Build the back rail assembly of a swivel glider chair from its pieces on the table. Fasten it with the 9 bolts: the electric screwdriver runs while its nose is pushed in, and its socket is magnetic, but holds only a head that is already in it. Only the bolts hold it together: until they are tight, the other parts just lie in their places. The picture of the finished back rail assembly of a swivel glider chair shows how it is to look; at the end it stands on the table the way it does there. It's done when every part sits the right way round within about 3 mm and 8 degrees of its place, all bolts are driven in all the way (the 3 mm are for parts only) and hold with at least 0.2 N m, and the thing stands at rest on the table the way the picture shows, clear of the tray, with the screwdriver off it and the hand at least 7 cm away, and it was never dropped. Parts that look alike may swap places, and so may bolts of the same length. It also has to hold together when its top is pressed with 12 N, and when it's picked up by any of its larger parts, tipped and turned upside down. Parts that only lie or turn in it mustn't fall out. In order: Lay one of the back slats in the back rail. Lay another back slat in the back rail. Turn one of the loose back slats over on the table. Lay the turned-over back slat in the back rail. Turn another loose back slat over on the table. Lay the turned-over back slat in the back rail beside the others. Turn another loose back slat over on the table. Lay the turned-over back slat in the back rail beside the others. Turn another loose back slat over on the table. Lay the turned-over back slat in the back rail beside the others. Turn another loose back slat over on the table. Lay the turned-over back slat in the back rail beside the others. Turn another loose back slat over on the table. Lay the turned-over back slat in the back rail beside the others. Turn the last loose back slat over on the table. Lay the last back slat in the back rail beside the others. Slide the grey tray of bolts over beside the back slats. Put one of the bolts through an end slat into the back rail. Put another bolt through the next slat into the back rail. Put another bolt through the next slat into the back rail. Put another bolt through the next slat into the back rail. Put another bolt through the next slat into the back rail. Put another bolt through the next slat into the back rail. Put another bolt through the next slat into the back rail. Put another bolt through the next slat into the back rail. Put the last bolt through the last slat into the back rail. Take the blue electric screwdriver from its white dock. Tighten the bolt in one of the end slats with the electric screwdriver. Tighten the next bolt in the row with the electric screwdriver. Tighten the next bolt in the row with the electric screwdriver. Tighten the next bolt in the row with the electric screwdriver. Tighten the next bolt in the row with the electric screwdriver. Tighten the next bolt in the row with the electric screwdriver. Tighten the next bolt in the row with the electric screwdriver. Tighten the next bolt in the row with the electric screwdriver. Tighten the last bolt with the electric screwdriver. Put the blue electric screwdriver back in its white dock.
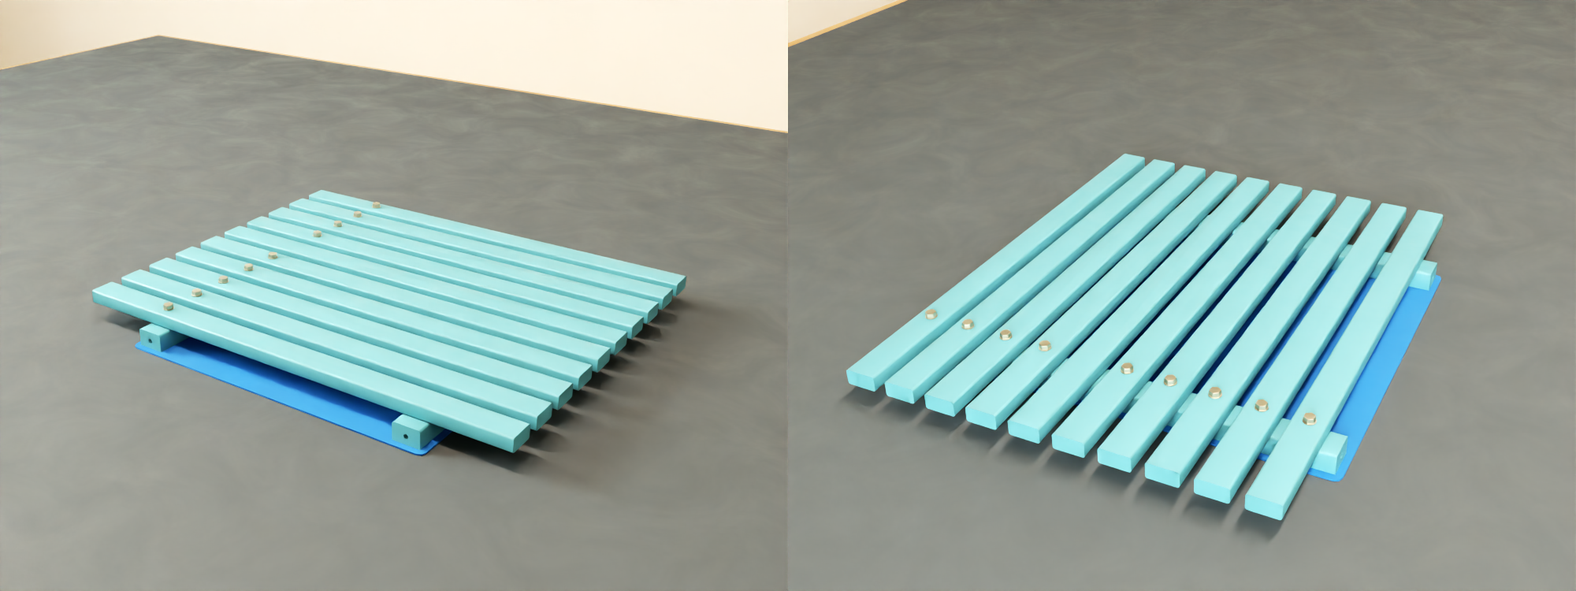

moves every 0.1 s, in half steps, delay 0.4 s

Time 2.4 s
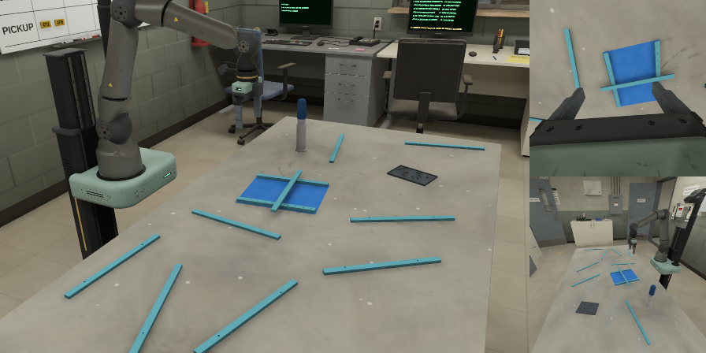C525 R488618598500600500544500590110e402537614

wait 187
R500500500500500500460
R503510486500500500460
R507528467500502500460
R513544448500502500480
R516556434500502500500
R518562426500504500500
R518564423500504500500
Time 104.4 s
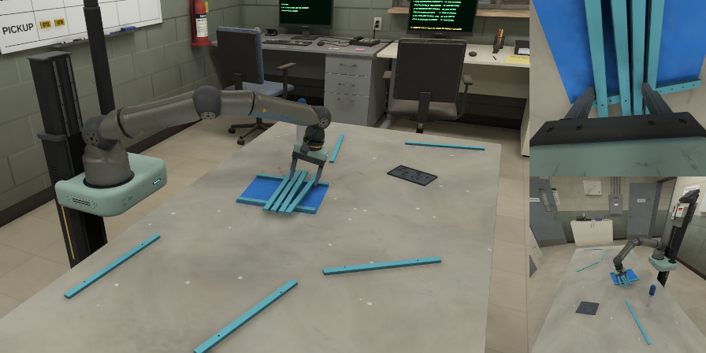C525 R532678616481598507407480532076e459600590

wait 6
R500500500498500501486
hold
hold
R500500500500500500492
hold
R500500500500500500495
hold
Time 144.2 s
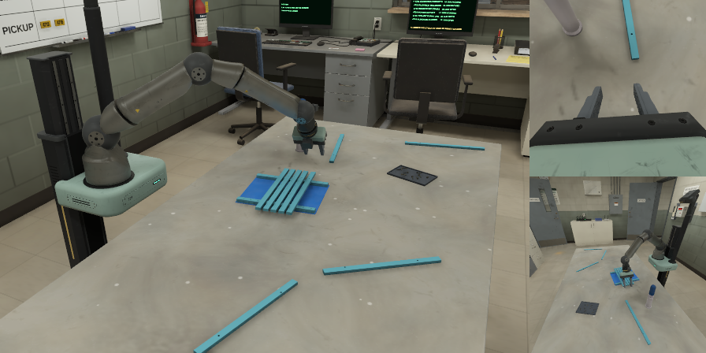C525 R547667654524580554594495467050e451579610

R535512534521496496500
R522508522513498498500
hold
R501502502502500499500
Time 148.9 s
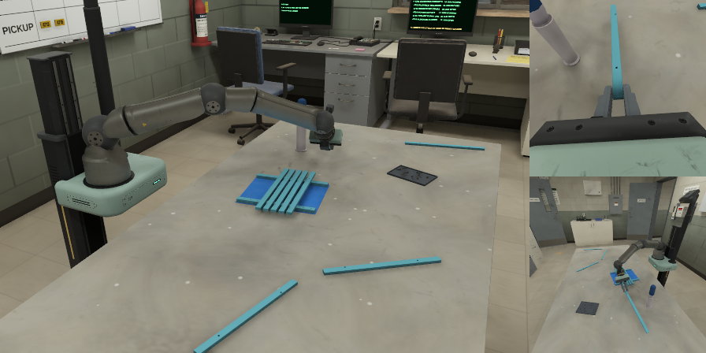C525 R558662659519567571597500474017e461601606

R459438424476496507500
R457442425474494508500
R457442425473494506500
R459440427474494505500
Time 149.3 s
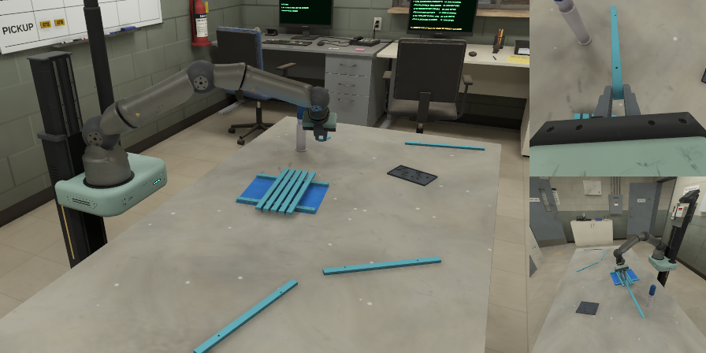C525 R549648643514580558597499478017e454584604

R457442425473496506500
R456444423473496506500
R456444423472494504500
R456446419472494504500
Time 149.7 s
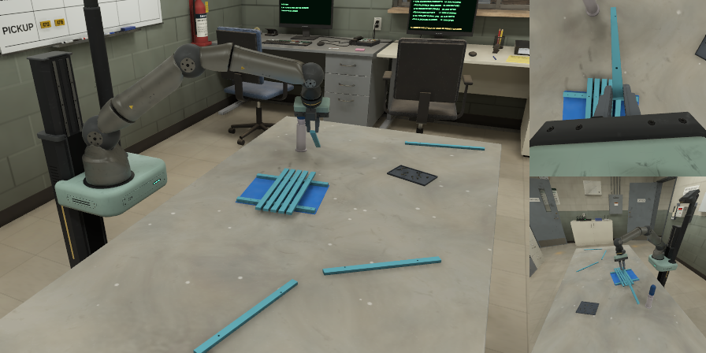C525 R539635627508590542598499481017e446571603

R453450418472494504500
R454454416472494504500
R452454414470496505500
R452454414470496505500
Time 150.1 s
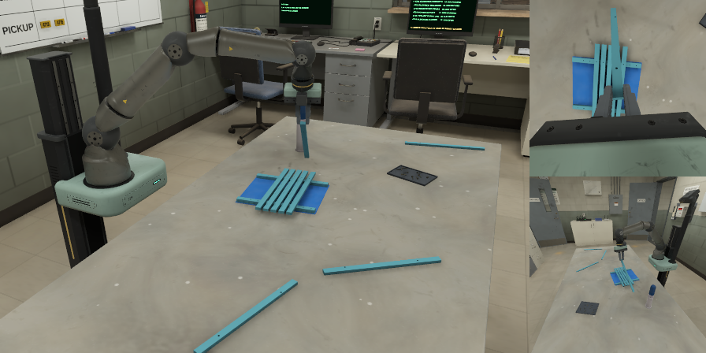C525 R530622609504597522599499485017e438562603

R451460412469494504500
R453466411469494504500
R451468412469494504500
R450468411468494502500
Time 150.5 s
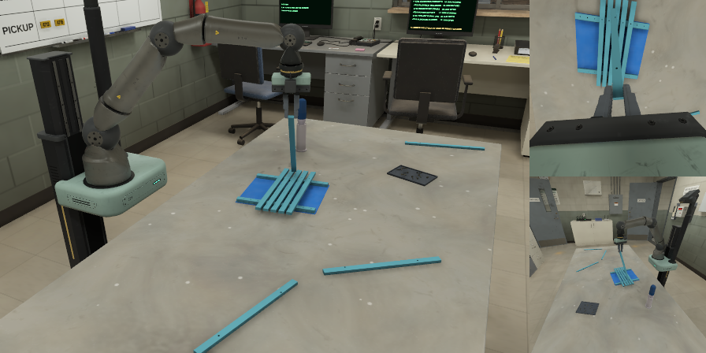C525 R519612590500600500599500489017e430555603

R450472406468494502500
R450478406468494502500
R450486406467494500500
R448490407467494500500
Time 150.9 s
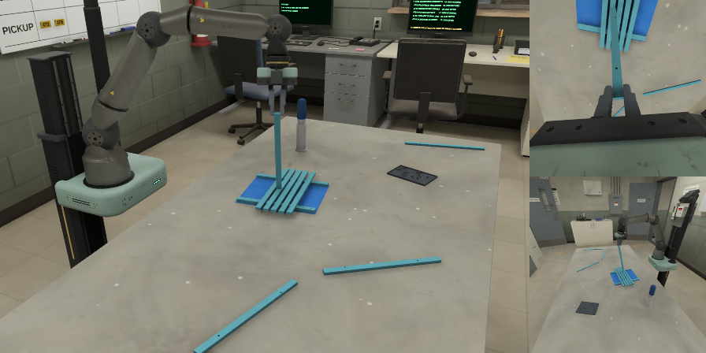C525 R508604570499597476600500493017e422548603

R449496409468494502500
R451502408467494500500
R451512408467494500500
R453522411469494501500
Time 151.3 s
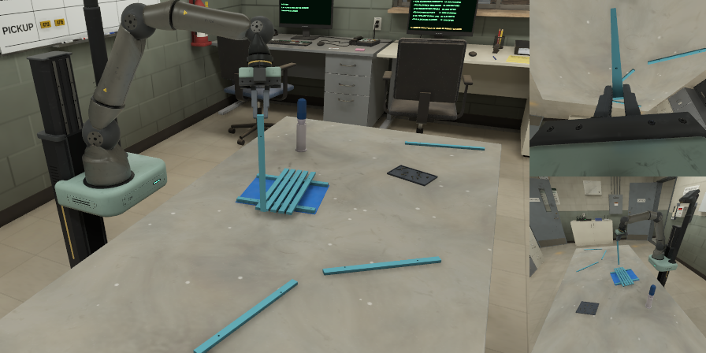C525 R496600549500588453600499498017e412543604

R455530414471494500500
R455536417470496498500
R457542421470496498500
R459546431473494499500
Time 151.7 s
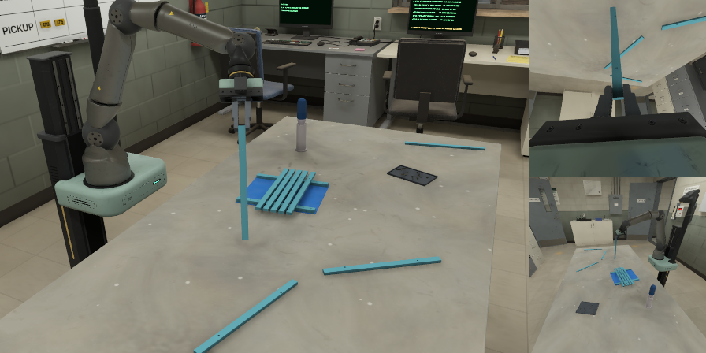C525 R485602528502574433600500502017e404539603

R467546476480496499500
R477546527490498499500
R489542563503498501500
R492544578516500502500
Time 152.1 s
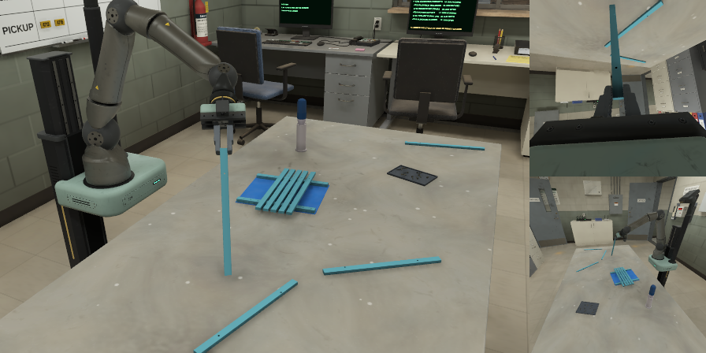C525 R475610510505557418600500506017e402539602

R493548587526502502500
R494552588533500502500
R493556584535500503500
R494560581535500503500
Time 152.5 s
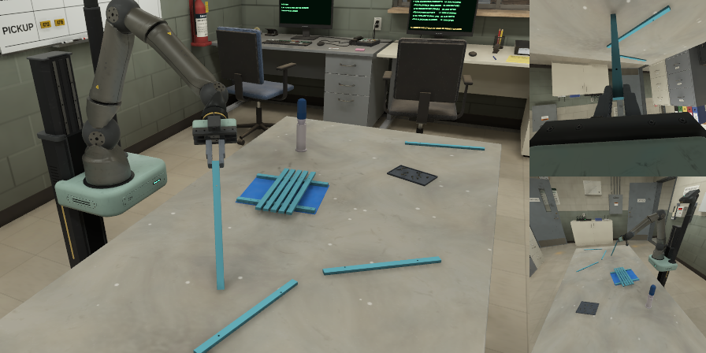C525 R470619517507554416600500508017e401538605

R496566577535500503500
R497572572535500503500
R497580564538500503500
R499584556540500502500
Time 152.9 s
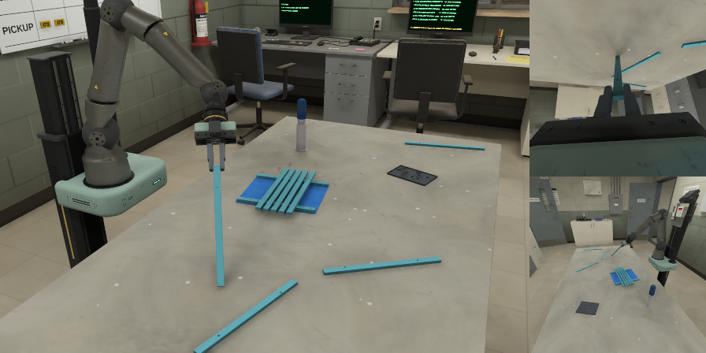C525 R468631536505572431600500507017e397537606

R498588547540500502500
R498588540538500503500
R498588530537500502500
R500584522534500501500
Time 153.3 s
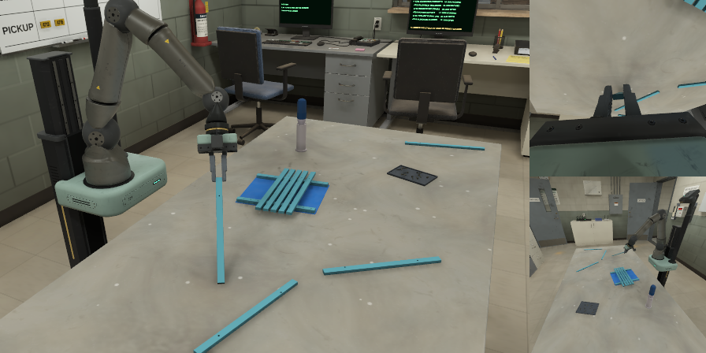C525 R468648552504588453600500507017e400538605

R500570514530500502500e537528440
R501556509524500501500
R499548506522500500500
R499542503517500501500
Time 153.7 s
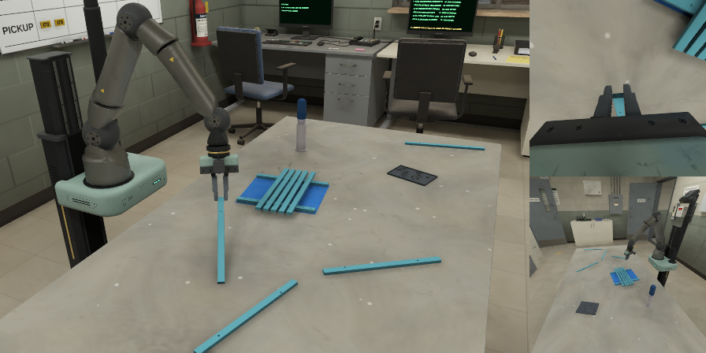C525 R467668560501598479600500507017e410542599

R500528500510500501500
R499516503506500501500
hold
R500502500
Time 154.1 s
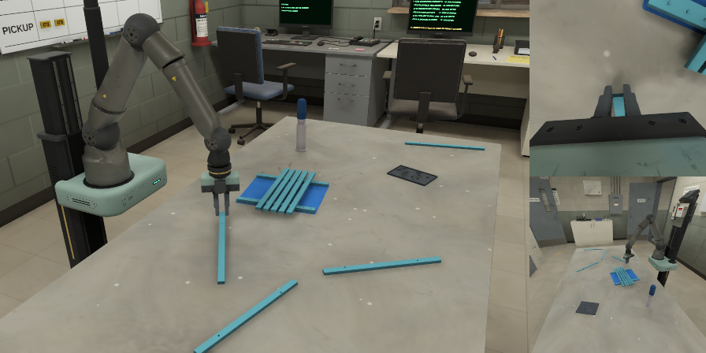C525 R467680562500600497600500507017e417548587

hold
hold
hold
hold
